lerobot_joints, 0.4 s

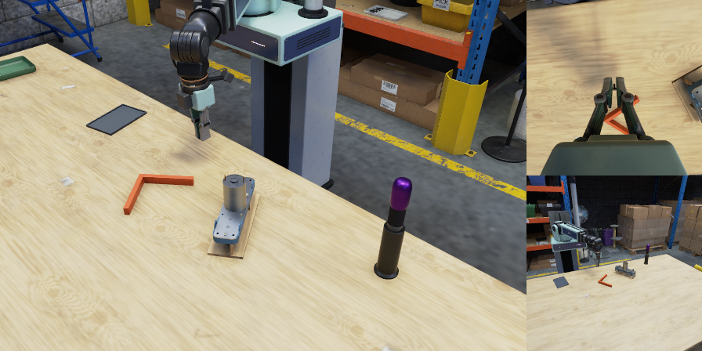R joints -29 83 16 16 2 -86 32, 461 241 84, -7 1 -100, 6 100 1, 6. Torso joints 640. Base. Camera 1174 1113 753, -59 -56 -58, -68 73 0
{"j1.pos": -29.0, "j2.pos": 83.2, "j3.pos": 16.0, "j4.pos": 16.1, "j5.pos": 2.3, "j6.pos": -86.4, "j7.pos": 32.1, "grip.pos": 6, "t1.pos": 640.0, "forward.pos": 0.0, "left.pos": 0.0, "turn_left.pos": 0.0}

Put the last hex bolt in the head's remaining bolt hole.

{"j1.pos": -42.5, "j2.pos": 84.6, "j3.pos": 21.7, "j4.pos": 21.7, "j5.pos": -3.9, "j6.pos": -74.3, "j7.pos": 24.6, "grip.pos": 0, "t1.pos": 640.0, "forward.pos": 0.0, "left.pos": 0.0, "turn_left.pos": 0.0}
